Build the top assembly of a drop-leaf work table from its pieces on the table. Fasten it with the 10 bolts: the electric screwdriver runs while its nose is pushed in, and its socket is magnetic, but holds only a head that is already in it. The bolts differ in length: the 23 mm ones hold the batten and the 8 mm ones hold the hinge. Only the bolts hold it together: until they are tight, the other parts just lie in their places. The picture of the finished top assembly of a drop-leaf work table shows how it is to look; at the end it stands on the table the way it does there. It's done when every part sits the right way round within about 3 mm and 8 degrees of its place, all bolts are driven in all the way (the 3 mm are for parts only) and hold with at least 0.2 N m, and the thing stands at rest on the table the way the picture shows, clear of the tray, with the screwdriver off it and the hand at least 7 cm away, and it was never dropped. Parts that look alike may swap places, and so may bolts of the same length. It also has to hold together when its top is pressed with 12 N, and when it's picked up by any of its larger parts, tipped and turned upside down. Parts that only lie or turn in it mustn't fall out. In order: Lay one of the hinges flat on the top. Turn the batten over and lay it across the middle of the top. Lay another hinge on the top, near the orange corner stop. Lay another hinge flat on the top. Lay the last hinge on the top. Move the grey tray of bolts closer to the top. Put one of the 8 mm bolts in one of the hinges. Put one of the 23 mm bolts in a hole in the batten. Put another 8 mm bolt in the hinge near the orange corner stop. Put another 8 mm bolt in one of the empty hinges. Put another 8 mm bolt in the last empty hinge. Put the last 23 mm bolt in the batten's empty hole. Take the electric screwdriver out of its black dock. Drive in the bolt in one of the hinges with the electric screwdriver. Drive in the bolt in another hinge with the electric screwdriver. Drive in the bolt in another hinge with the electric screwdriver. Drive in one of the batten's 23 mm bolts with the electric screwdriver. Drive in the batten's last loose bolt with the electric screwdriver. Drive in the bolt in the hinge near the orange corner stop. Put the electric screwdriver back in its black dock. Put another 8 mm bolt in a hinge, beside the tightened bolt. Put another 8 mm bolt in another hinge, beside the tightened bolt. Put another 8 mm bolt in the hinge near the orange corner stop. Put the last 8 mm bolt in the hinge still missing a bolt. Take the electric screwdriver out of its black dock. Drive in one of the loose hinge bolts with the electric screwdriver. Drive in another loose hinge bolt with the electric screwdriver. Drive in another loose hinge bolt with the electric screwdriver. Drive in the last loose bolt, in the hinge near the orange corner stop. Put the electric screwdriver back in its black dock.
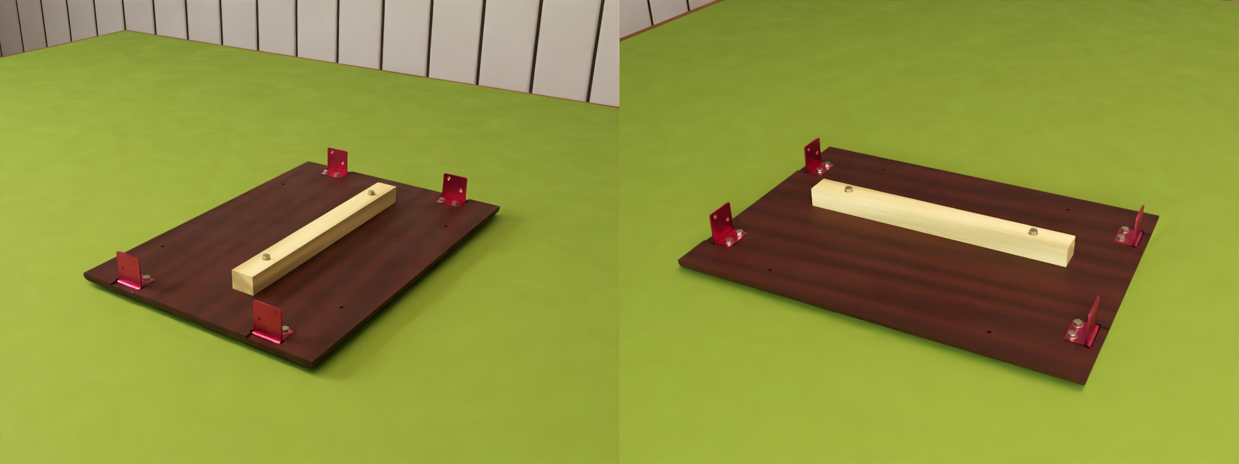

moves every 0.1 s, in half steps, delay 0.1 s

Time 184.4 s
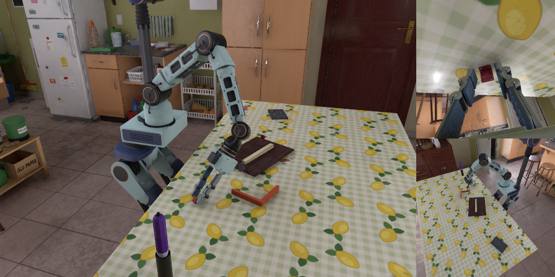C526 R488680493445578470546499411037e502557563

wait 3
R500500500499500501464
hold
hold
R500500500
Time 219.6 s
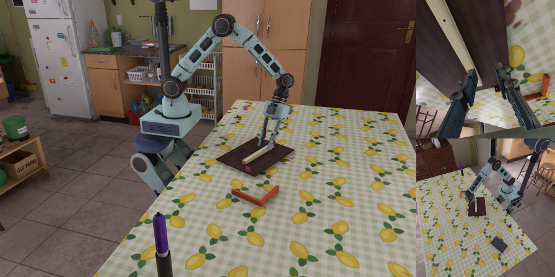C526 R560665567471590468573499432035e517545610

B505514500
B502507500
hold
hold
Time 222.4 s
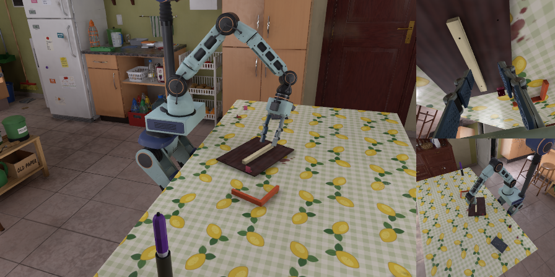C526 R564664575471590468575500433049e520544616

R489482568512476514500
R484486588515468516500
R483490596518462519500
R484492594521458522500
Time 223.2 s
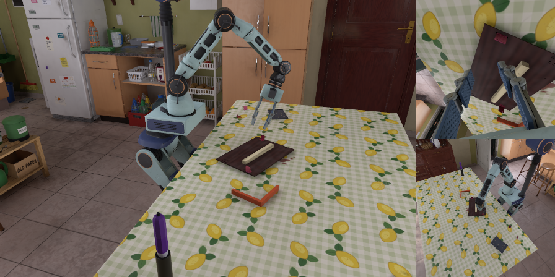C526 R558659612463589474593535488049e517541623

R485500584526452521500
R485500584529452521500
R485502584531454520500
R487504583532452521500
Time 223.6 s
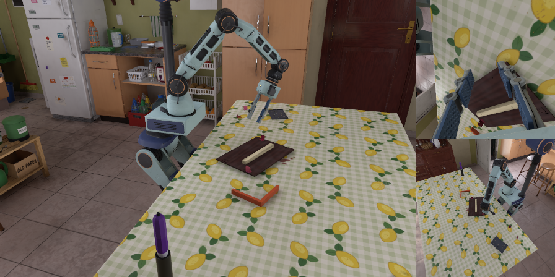C526 R555659631458588479583547530049e519542625

R485502584532452521500
R485504584532454518500
R484506586533454517500
R484510588535454518500
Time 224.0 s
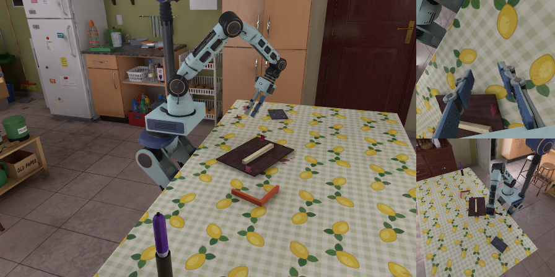C526 R552659647453586482562547563048e524546626

R484512588533454517500
R484512588535456515500
R484512591536458514500
R484516591535460513500
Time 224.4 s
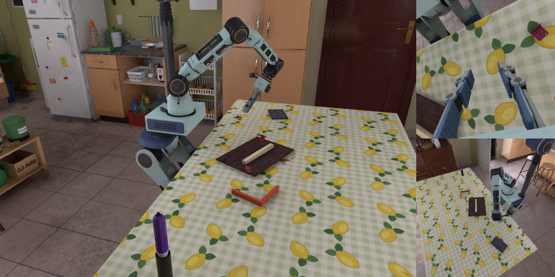C526 R548662669447584487525530592049e531553629

R481522594532462513500
R483530596530464511500
R485538584527470509500
R488548560520478505500
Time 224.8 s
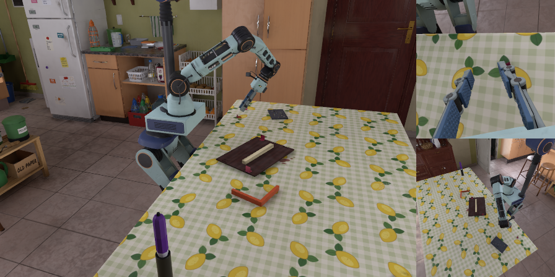C526 R545667690442581490495508600049e538564636

R493548534514486502500
R498536514
R500520503
hold
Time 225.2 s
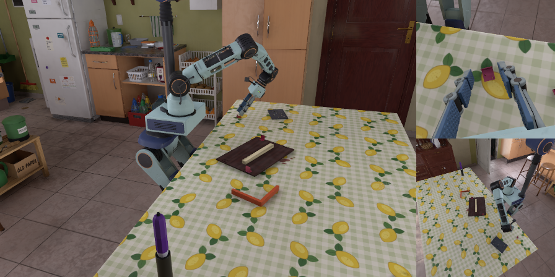C526 R543675696442581492486500599049e543573640

hold
R501500499500500500500
hold
hold
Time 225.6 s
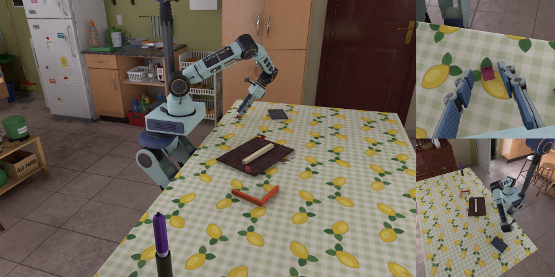C526 R543676696442581492486499599049e543574640

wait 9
R500500500500500500488
R499504501
R497512500
R497516500
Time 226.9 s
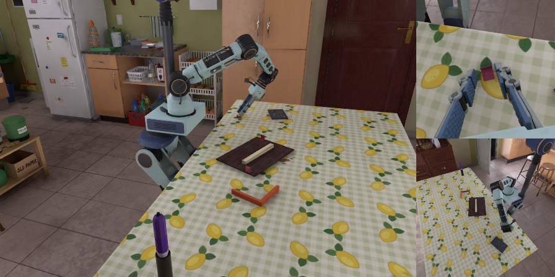C526 R543677697442581492486499599036e543574640

R497516503
R497512503
hold
hold
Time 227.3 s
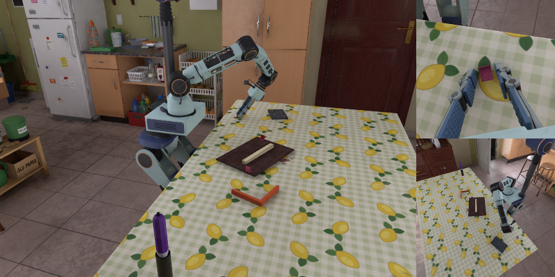C526 R543680697442581492486500599036e544576641

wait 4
R500500500500500500464
hold
hold
hold
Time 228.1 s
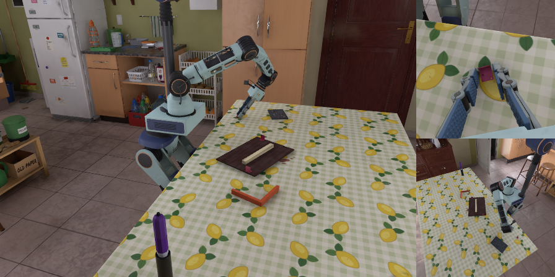C526 R543680697442581492486499599023e544575641

hold
hold
hold
hold
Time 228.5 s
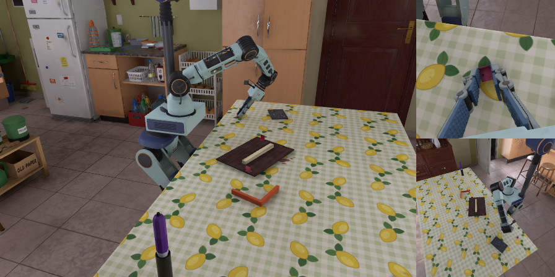C526 R543680697442581492486499599022e544575641

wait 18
R500498500
R501490499
R501478499499502499500
R504464490493514496500
R507456477488526492500
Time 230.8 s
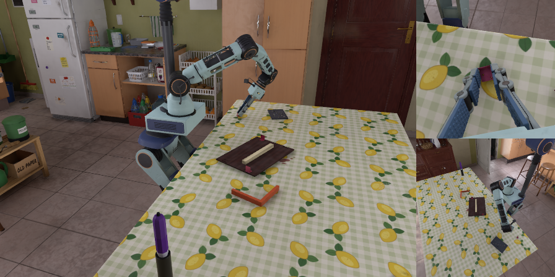C526 R543677697442581492488501599022e543574640

R514458461481540488500
R520466451477552487500
R522472447477558487500
R522478447477558487500
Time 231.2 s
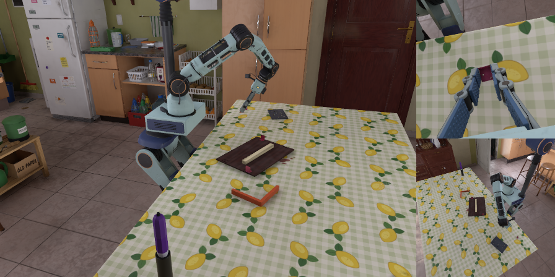C526 R546669689447585497516513598022e537562634

R520484448477558487500
R518488451478560488500
R516488453480560490500
R519488452481562491500
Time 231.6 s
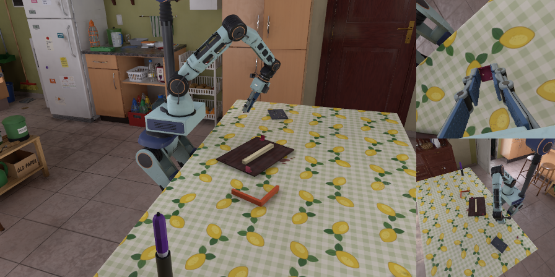C526 R550665678456590505558524577022e528551628

R516490455484562491500
R516492455484564491500
R517494458487564493500
R517494458487564496500
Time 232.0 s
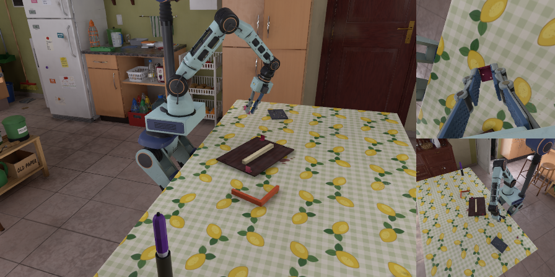C526 R554663668467594512589527537022e519542625

R517496458489564498500
R515496460490564496500
R515496460493566496500
R515496460496566499500
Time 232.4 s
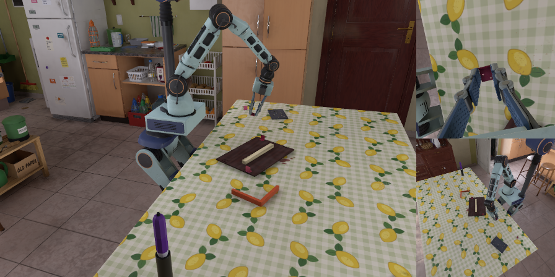C526 R558662658478596519595525482022e513538623

R515496463497564500500
R515498460499566501500
R512498460500566503500
R514498461502566504500
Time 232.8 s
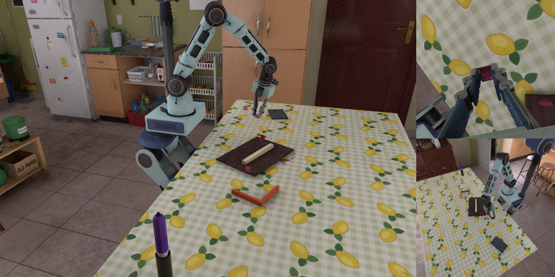C526 R562662649489596526574525437022e507534621

R514498461503566506500
R515498463503566506500
R514498464506566505500
R514500464507564507500
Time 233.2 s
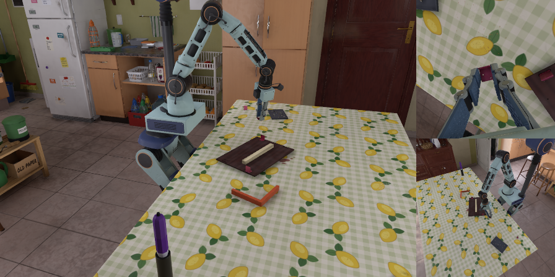C526 R565661640499595531533530410022e503533618

R514500461510564509500
R515500460513564509500e498500490
R514502458515564511500
R514502461515564511500
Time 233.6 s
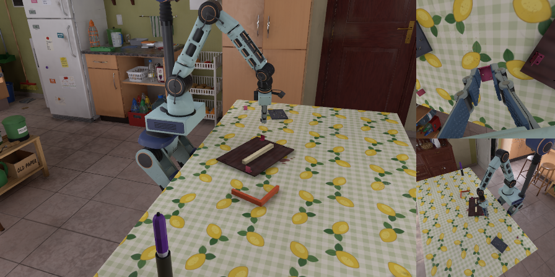C526 R568661631510592537484538409022e502532616

R514502461516562512500
R514502458518562513500
R516504455522562515500
R517504458522562515500
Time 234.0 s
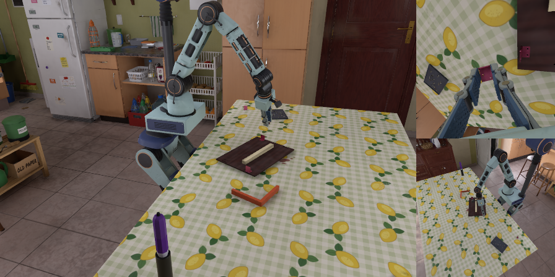C526 R571662622520589542441545433022e502533612

R517504458523560516500
R517504458525558514500
R516504455526558516500
R516504455528558517500
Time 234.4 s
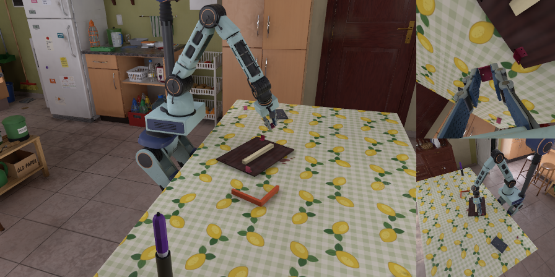C526 R574663614529584546416546469022e504535606

R518506454530556517500
R519508450532554518500
R520512448533554520500
R522514449533552520500
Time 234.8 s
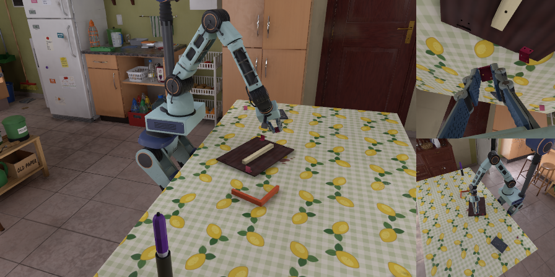C526 R578664602540576551408532523022e507540599

R523520445533550520500
R522526444535546518500
R518532454529538516500
R513536465523530513500
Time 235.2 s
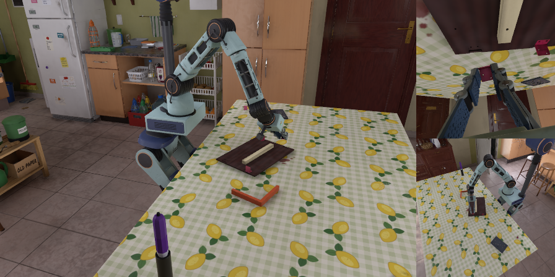C526 R583669591548569555420508560022e512548590

R506534484513518507500
R503526494
R500512500
R499504501
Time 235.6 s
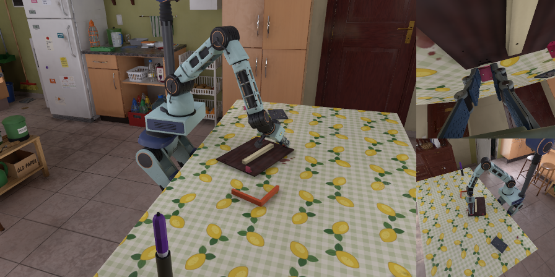C526 R584675587551566555427499569022e516554584

hold
hold
hold
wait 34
R501502501499500501500
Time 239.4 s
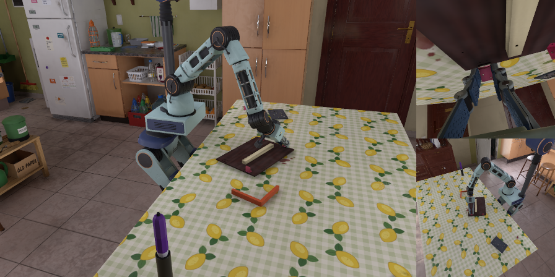C526 R584676588551566555427499568022e516554584

R501504501497500503500
R503506503497500503500
R501506501497500503500
R501506501
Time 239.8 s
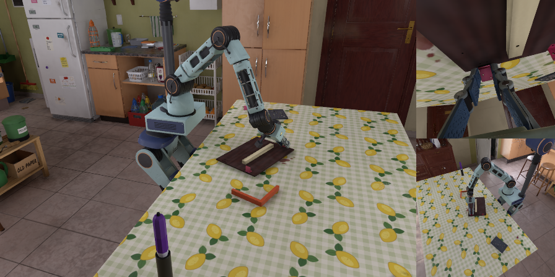C526 R584676588550568554427499568022e516554585

R500504500
R500504500
hold
R500502500
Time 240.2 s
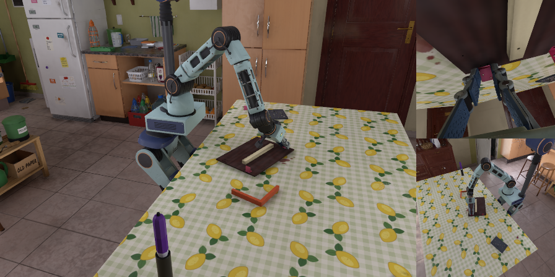C526 R584678588549569553427499568022e517555585

hold
hold
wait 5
Re491500489
hold
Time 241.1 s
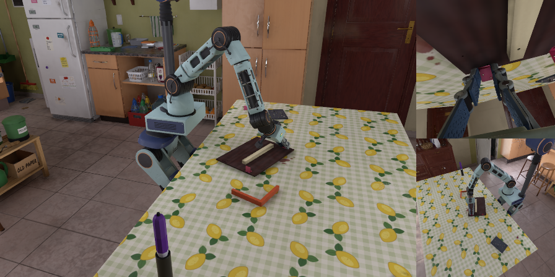C526 R584678588549569553427499568022e517555585

hold
R501500501500500500515
R500500500500500500512
hold
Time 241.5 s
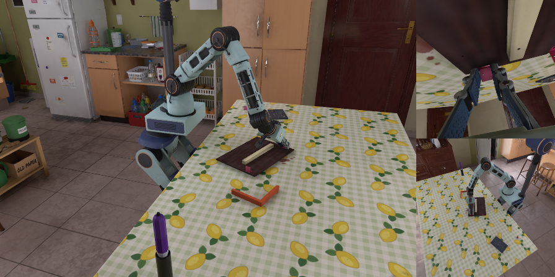C526 R584678588549569553427499568026e516555583

hold
hold
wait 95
R499498499
R494490495
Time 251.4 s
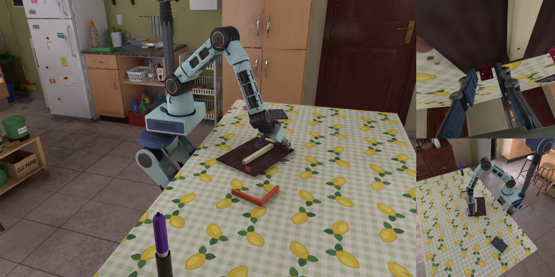C526 R584678588549569553427499568035e516555583

R488474492497498500514
R478456494493494499500
R472450515486486495500
R471460552476476491500
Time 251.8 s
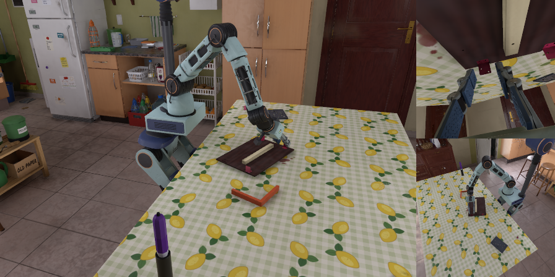C526 R582672587549570552426501567047e512550586

R472470580467466489500
R474480587463460490500
R477484585463458490500
R482486584463454490500
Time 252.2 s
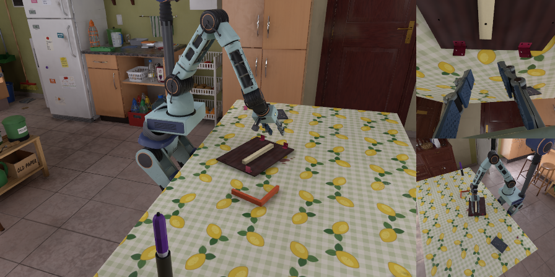C526 R575665601543578546414520546049e505538599

R485490579463452493500
R486492574463448493500
R486492571466446493500
R488492570467446494500
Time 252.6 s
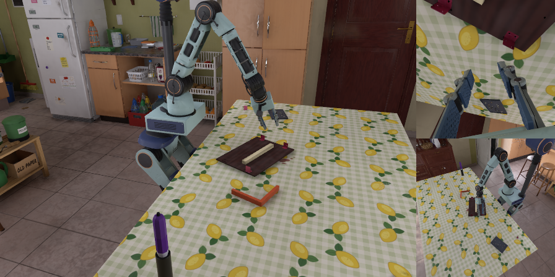C526 R572663618533587536406534505049e499531612

R489494568469446496500
R489496566469444496500
R489496566470444497500
R490496564472444498500
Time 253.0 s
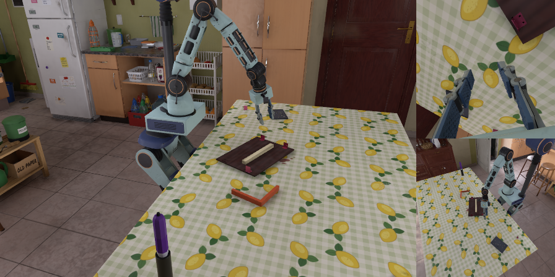C526 R570661633524594525416533458049e496529623

R489498563472442498500
R488498560473442500500
R490498561475440501500
R490500558475440501500
